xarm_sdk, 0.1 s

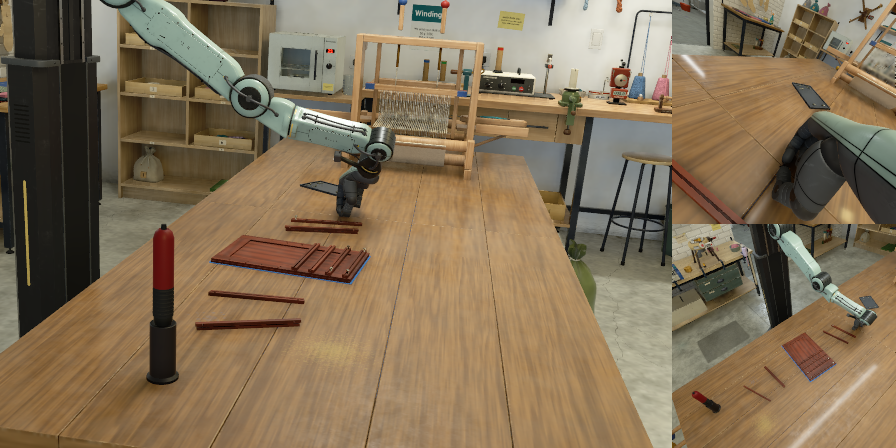R 603 239 -2, -17 -11 -98, -44 90 -2, 0, tips 22 43 128, 24 70 130, 8 54 86, -13 48 79. Base. Camera 1140 -1741 566, -26 93 -28, 96 29 7
arm.set_servo_cartesian([603.3, 239.3, -1.6, -178.8, -11.6, -154.4])
arm.set_gripper_position(2)
arm.move_thumb(22.2, 42.7, 128.3)
arm.move_index(24.3, 69.9, 130.1)
arm.move_middle(8.2, 54.0, 86.2)
arm.move_ring(-13.4, 48.3, 79.2)
base.move(0.0, 0.0, 0.0)

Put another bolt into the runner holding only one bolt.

arm.set_servo_cartesian([606.0, 240.3, 0.3, -178.7, -11.6, -154.3])
arm.set_gripper_position(0)
arm.move_thumb(22.3, 43.0, 128.4)
arm.move_index(24.1, 69.8, 130.0)
arm.move_middle(8.2, 54.0, 88.2)
arm.move_ring(-13.4, 48.3, 79.4)
base.move(0.2, 0.0, 0.0)
